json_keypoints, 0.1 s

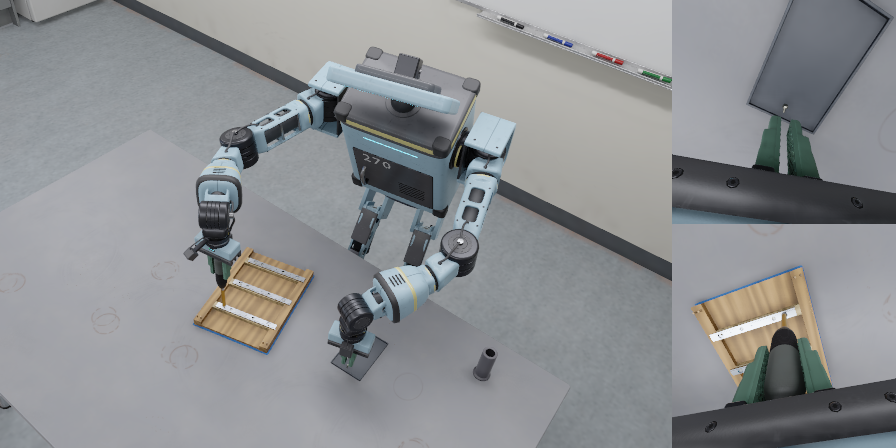R 655 -247 943, 0 1 -100, 0 -100 -1, 31. L 643 144 807, 0 0 -100, -12 99 0, 9. Base. Camera 1515 462 2212, -65 -29 -70, -47 88 7
{"right": {"points": [655.6, -247.6, 1063.1, 655.4, -221.5, 943.2, 655.4, -272.2, 942.9]}, "left": {"points": [643.3, 144.4, 927.4, 641.5, 158.3, 807.4, 645.0, 129.5, 807.5]}, "base": [0.0, 0.0, 0.000]}

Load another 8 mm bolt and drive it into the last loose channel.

{"right": {"points": [655.5, -247.6, 1063.0, 655.3, -236.9, 943.1, 655.4, -256.9, 943.0]}, "left": {"points": [643.1, 144.4, 927.5, 641.2, 158.6, 807.5, 644.8, 129.3, 807.6]}, "base": [0.0, -0.1, 0.000]}
